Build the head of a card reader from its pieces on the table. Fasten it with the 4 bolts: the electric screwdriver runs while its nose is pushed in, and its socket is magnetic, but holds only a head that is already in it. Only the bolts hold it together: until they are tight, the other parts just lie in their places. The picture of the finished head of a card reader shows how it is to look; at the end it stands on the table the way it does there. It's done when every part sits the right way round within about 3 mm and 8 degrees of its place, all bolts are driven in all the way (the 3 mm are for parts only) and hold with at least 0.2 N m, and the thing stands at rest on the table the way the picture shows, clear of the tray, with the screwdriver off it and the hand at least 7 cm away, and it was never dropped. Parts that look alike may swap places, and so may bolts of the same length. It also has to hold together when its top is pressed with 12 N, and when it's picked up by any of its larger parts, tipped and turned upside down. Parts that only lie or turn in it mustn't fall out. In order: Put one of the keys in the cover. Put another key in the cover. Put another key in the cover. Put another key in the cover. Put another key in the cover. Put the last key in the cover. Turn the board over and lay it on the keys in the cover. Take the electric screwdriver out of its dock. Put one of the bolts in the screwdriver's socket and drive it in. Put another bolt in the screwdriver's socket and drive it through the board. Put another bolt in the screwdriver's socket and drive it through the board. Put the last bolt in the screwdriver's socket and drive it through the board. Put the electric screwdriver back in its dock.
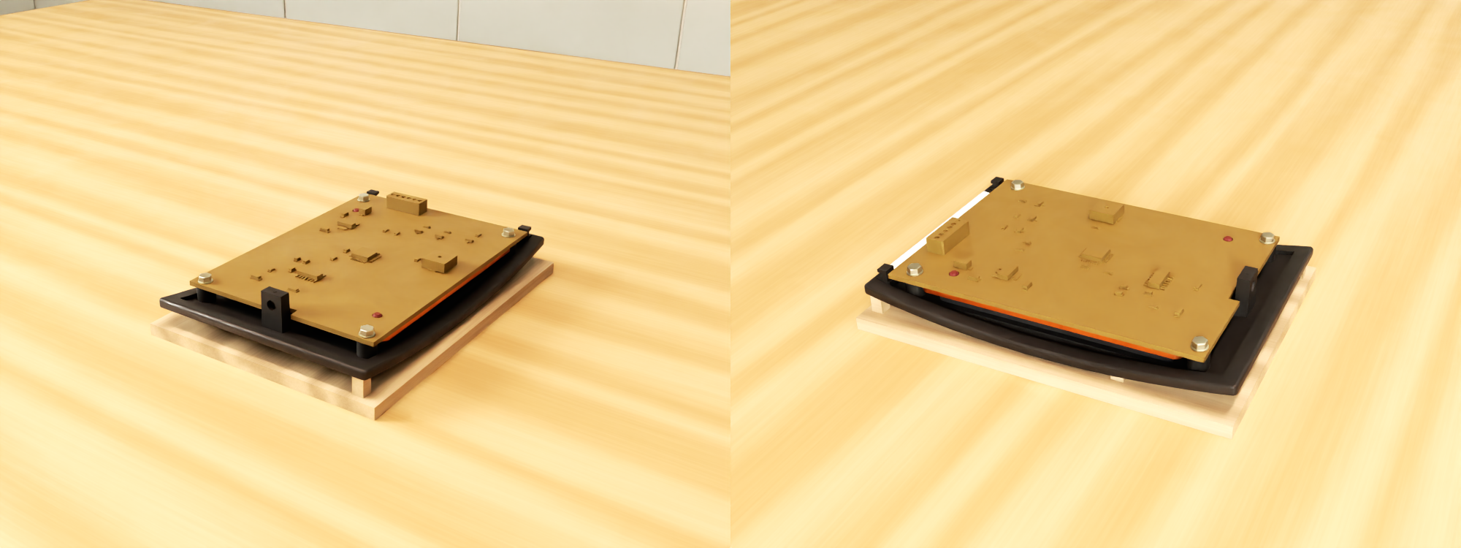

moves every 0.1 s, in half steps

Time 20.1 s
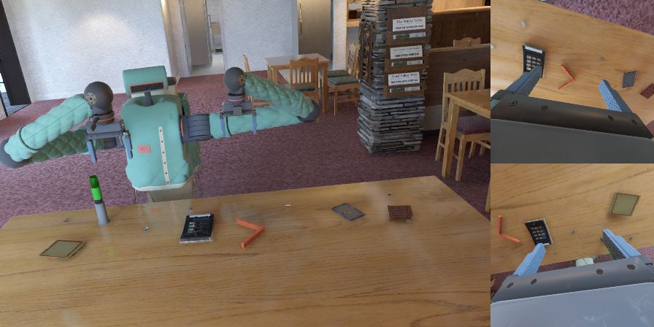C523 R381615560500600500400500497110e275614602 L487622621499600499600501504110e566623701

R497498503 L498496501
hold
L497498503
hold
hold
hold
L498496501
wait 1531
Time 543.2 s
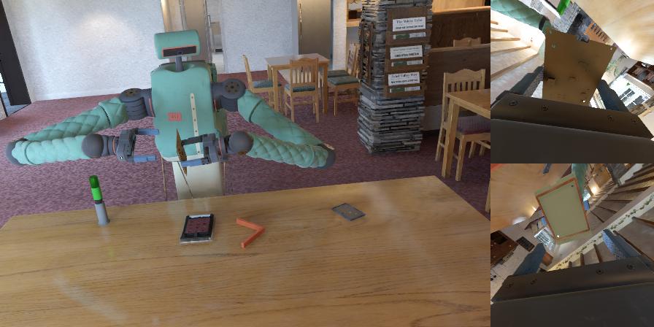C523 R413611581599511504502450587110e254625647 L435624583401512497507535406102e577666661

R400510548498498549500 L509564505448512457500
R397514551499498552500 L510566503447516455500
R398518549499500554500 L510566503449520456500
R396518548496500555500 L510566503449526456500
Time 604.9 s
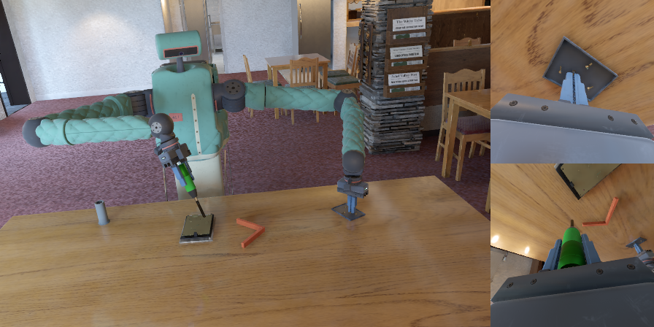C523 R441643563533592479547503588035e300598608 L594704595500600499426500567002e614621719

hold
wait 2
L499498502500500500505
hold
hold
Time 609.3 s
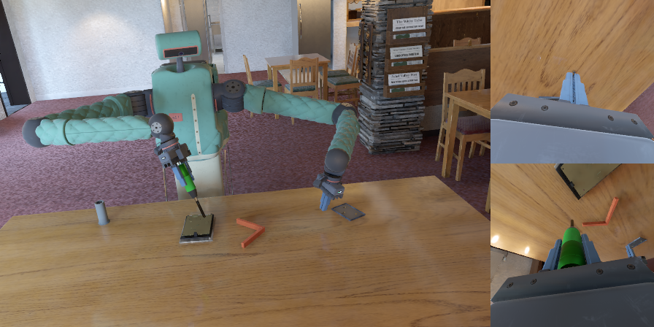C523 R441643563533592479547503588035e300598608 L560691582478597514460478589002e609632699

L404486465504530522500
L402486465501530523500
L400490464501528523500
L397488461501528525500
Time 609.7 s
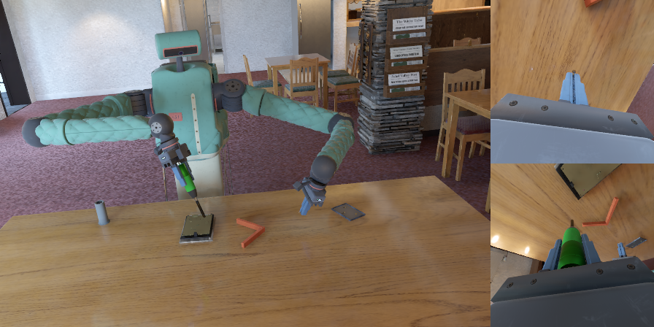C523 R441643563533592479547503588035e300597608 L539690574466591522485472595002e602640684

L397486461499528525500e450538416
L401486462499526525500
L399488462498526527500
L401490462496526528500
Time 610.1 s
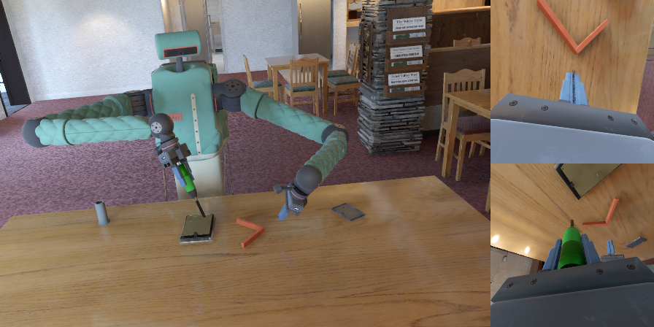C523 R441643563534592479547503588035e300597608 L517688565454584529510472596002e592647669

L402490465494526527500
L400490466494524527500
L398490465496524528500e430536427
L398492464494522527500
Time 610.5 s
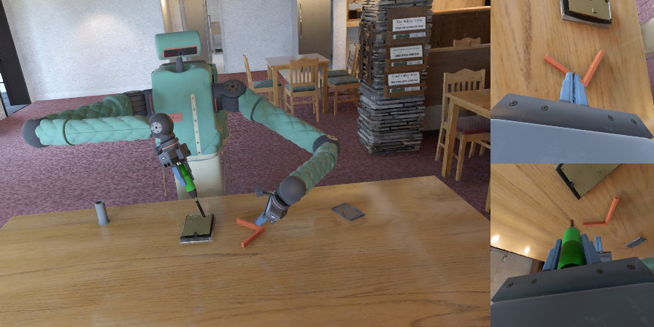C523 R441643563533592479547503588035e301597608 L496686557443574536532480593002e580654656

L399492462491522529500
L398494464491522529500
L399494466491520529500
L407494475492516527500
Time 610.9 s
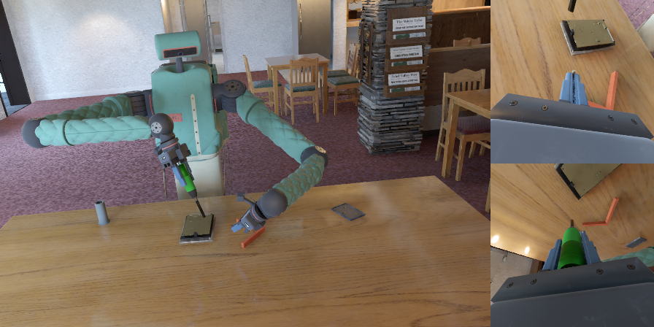C523 R441643563534592479547503588035e301597608 L475685549434563541549495587002e564662643

L415496490494512521500
L430496504497506512500e455516474
L440494518498502506500
L458494521
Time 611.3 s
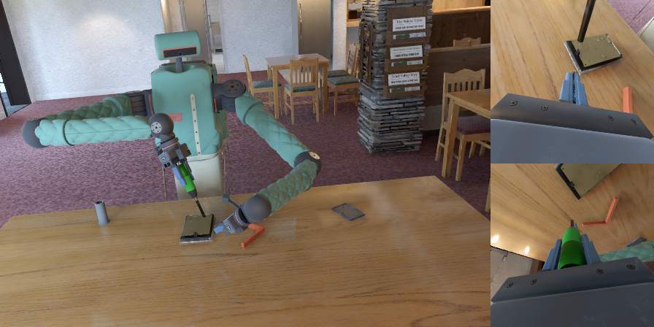C523 R441643563534592479547503588035e301597608 L460685550431559543553501585002e556666639

L470496518
L483496509
L492498506
hold
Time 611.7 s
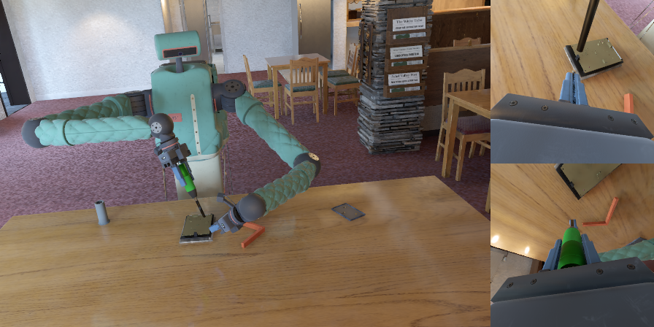C523 R441643563534592479547503588035e301597608 L457685552431559543553501585002e556667639

hold
hold
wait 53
R499496502498496499500
R499498502495484503500
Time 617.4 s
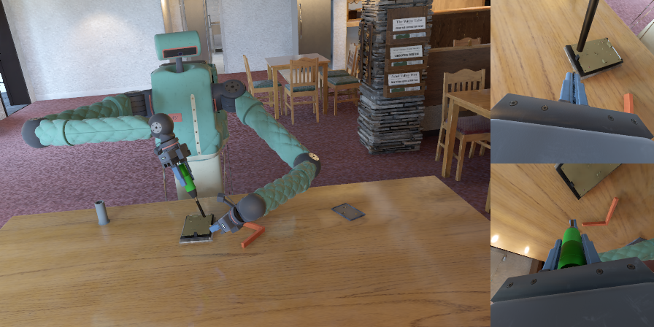C523 R441643563534592479546503589035e301597608 L458685552431559543553501585002e556667639

R502500501488468507500
R504502499480446513500
R504506499472428517500
R506508500470418518500e512504493
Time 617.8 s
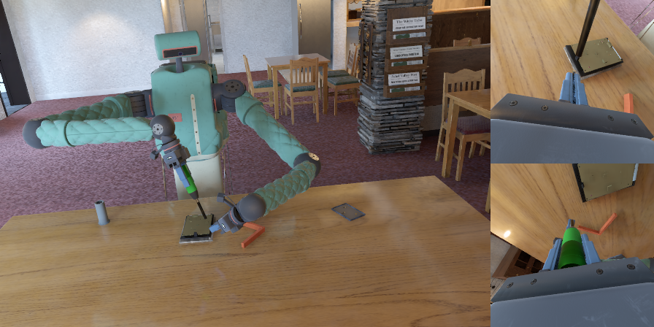C523 R442645563533592479510519598035e302598607 L458685552431559543553501585002e556667639

R506508500470416518500
R506506502470416518500
R504510501469414520500
R505506497470418518500
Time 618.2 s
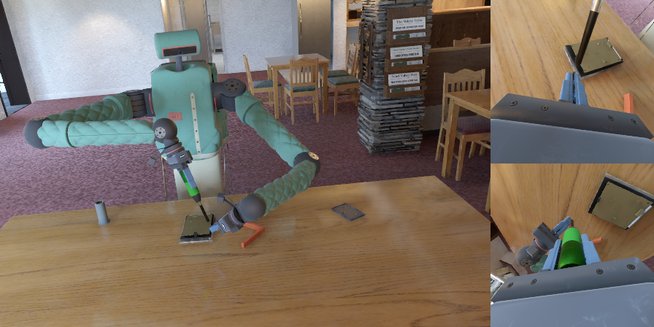C523 R444648562534592479447537576035e303597606 L458685552431559543553501585002e556666639

R504506499475430515500
R502504501482448511500e512502495
R499500502488470507500
R499494502495488503500
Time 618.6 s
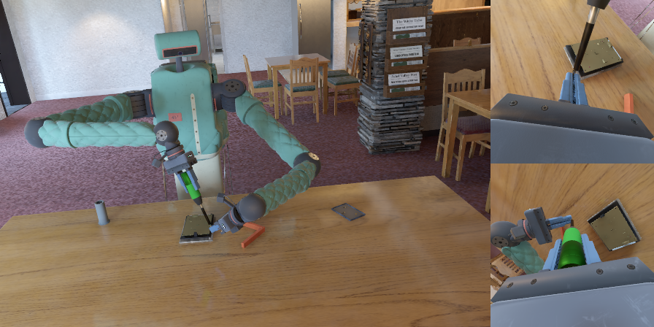C523 R445650561534592479419540544035e304597606 L458685552431559543553501585002e556667639

L499494502
R497496503500500500500
R497496503
hold
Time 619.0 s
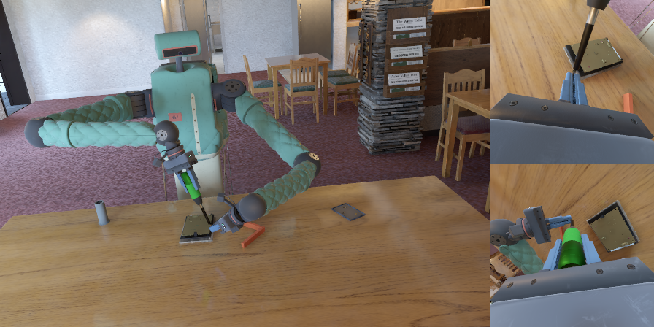C523 R445650562533592479419539543035e305596606 L458685552431559543553501585002e556667639

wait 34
R500496500
R501496496
R501498496
R501498498
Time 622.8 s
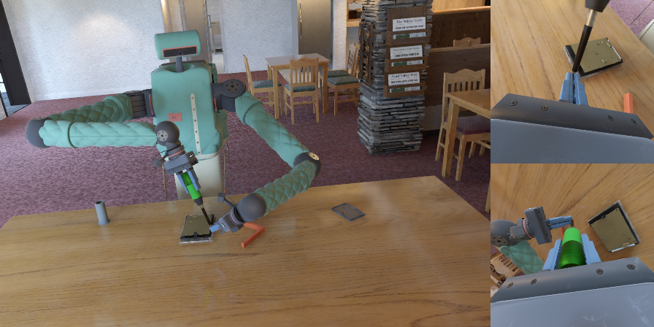C523 R445650561533592479419539543035e305597606 L458685552431559543553501585002e556667639

R499498502503512497500
R499498504509530492500
R499498504514540489500
R498498501515542490500
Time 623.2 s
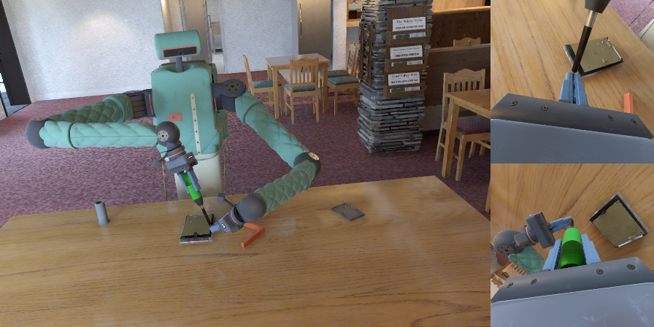C523 R445651561533592479430539559035e305598605 L458685552431559543553501585001e556667639

R498498501515542490500
R498498501515544490500
R498498499515542490500
R500496500515542490500e509510497
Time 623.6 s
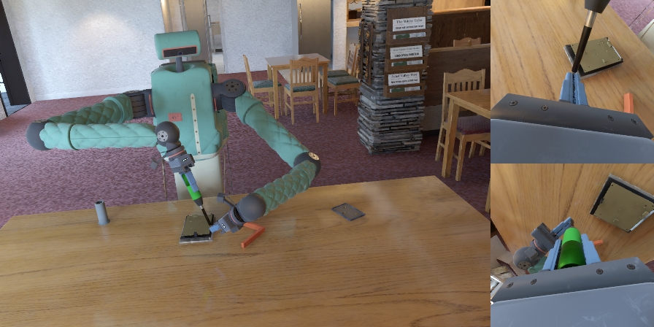C523 R445651561533592479452536580035e305599605 L458685552431559543553501585001e556667639

R502498501515544490500 Le486504490
R501496502514544489500
R499494502514542489500
R497500503514542489500
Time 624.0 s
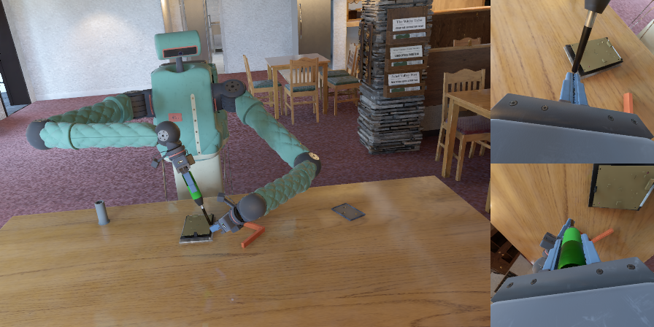C523 R446650560533592479483528595035e306599605 L458685552431559543553501585001e556667639

R498498501514542489500
R498498501514540489500
R499498502515542490500
R499498502515542490500
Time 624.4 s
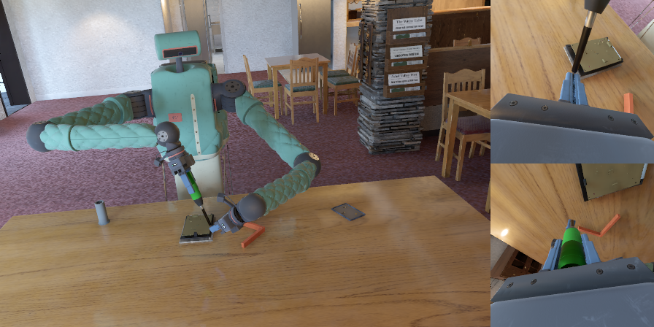C523 R446651560533592479519515597035e305601605 L458685552431559543553501585002e556667639

R499496502515542490500
R498496501514542489500
R498498501511530493500
hold
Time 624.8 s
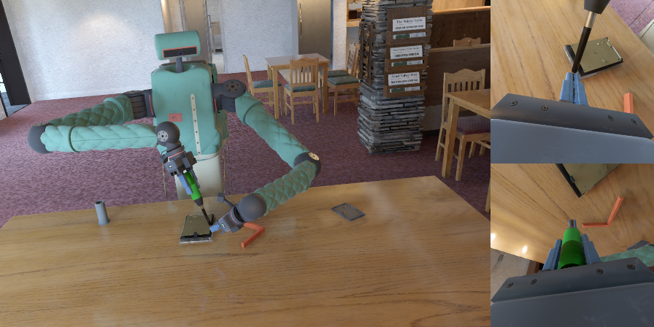C523 R446650560534592479546503589035e305602605 L458685552431559543553501585001e556667639

R499498502501502498500
hold
R499496502
hold
hold
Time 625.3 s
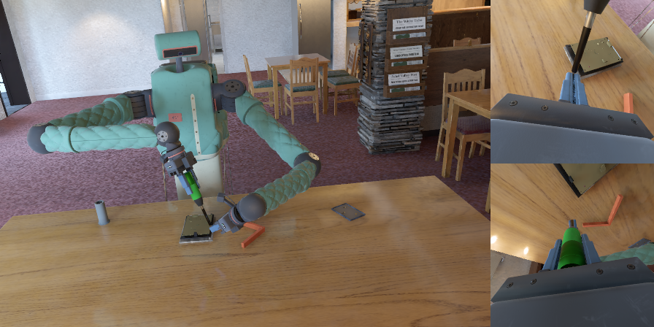C523 R446650560534592479547503588035e305602605 L458685552431559543553501585002e556667639

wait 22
R498494501
R495488503
R492480506
R486472511
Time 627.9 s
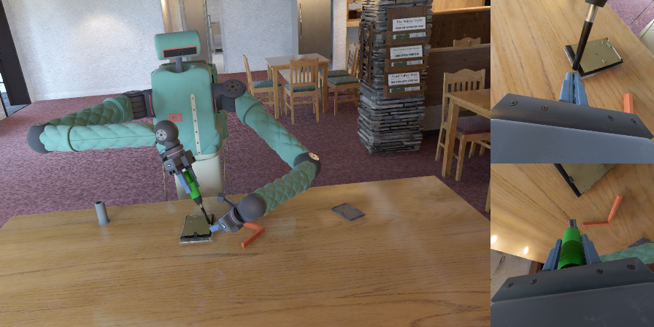C523 R445648561534592479547503588035e305602606 L458685552431559543553501585002e556667639

R484468512
R484470512 L497498503
R487476509
R492484506
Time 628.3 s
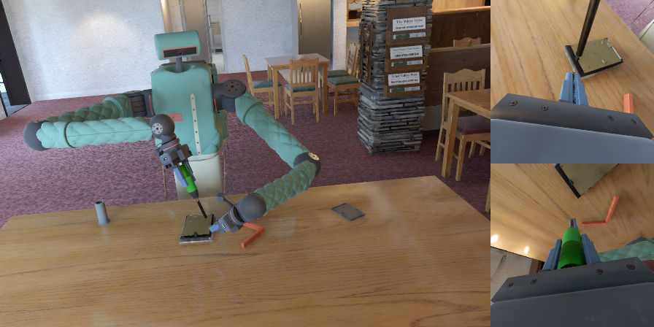C523 R442644562534592479547503588035e302600607 L457685552431559543553501585002e556667639

hold
R497494503
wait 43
R498496501
R500500500
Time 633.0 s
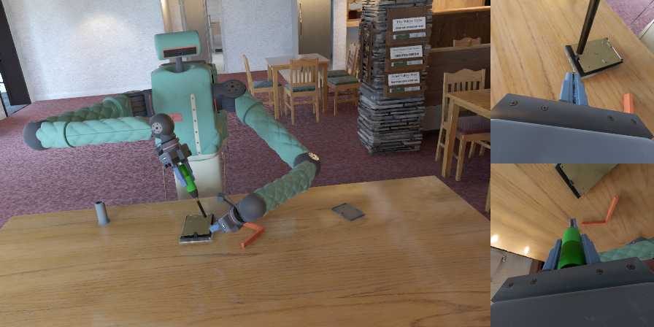C523 R442644562534592479547503588035e302599607 L458685552431559543553501585002e556667639

R504506499e512506493
R509514497 Le486502490
R512520495e519516491
R510522495
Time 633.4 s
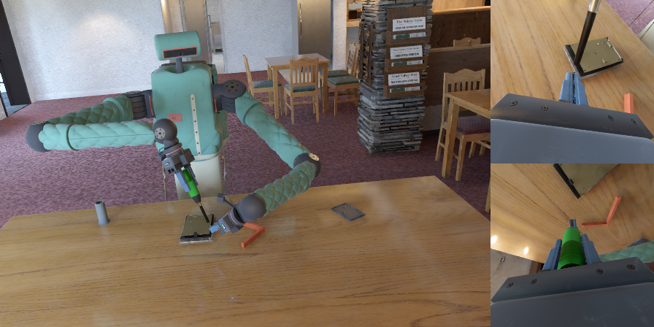C523 R445648561534592479547502588035e304601606 L457685552431559543553501585002e556667639

R507506496
L499494502
R499498504
hold
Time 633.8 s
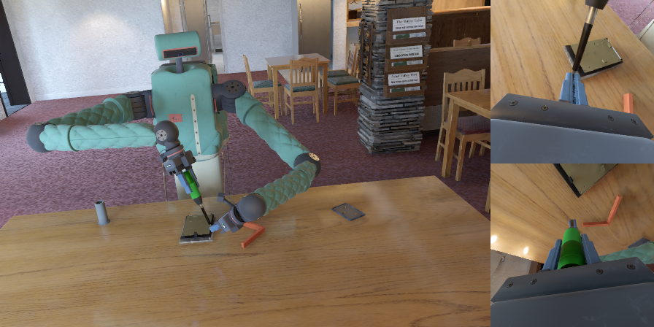C523 R445649561534592479547503588035e305601606 L458685552431559543553501585002e556667639

hold
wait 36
R498498501
R498500499
R500500500
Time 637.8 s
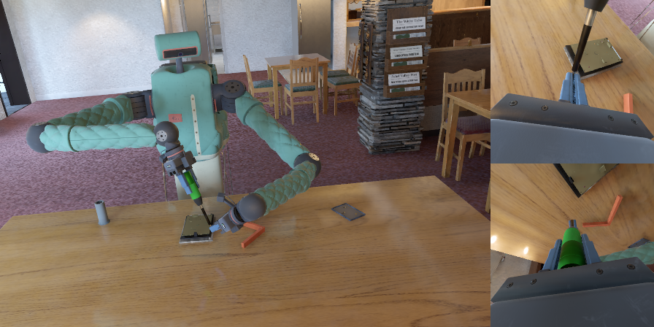C523 R445650560534592479547503588035e305602606 L458685552431559543553501585002e556667639

R499498502498494501500
R499498504490478505500
R498496506485464508500
R496496505485458510500
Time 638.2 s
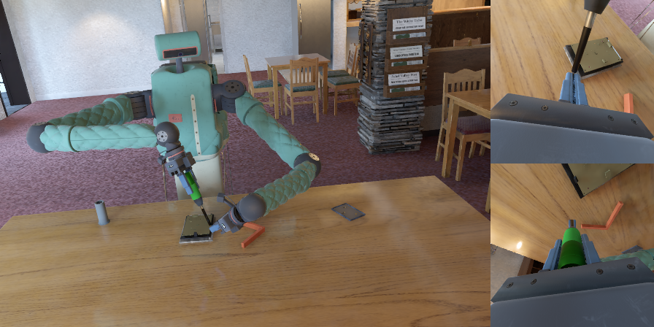C523 R446651561534592478534510594035e305602605 L458685552431559543553501585002e556667639

R495496503485456510500
R496498501485456510500
R498498499484458512500
R498498499484460512500
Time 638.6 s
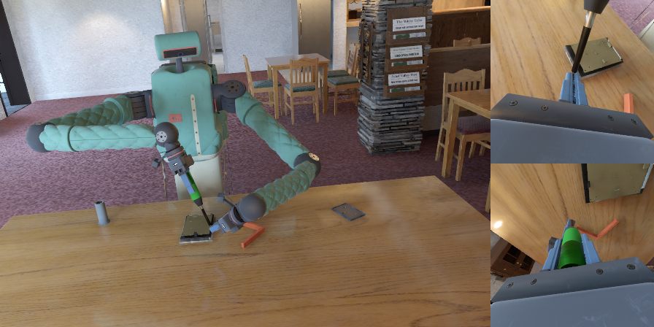C523 R445651561534592479501522598035e305601606 L458685552431559543553501585002e556667639

R500496500484458512500e512496495
R500496500485458510500
R499496502485458510500
R498496501483458509500
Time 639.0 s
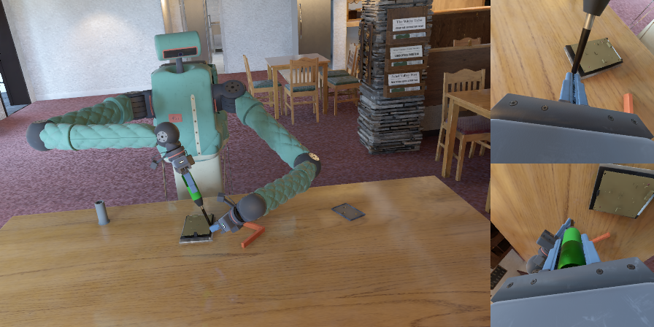C523 R446651560534592479469532589035e305600605 L458685552431559543553501585002e556667639

R495496503483458509500
R497496503485458510500
R497496503485458510500e507498496
R498496501485458510500
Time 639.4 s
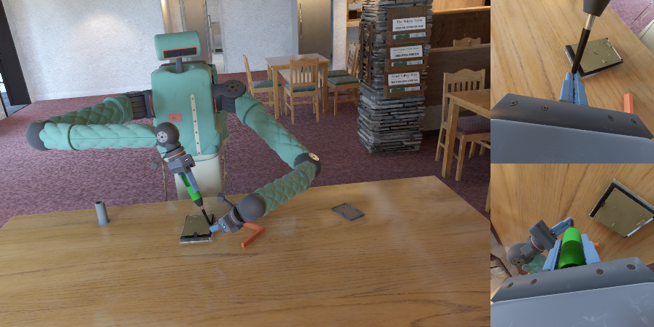C523 R445651561534592479440538571035e305599606 L458685552431559543553501585001e556667639

R497496503485458510500
R497500503485460510500
R498494501487464509500
R498494501492480506500
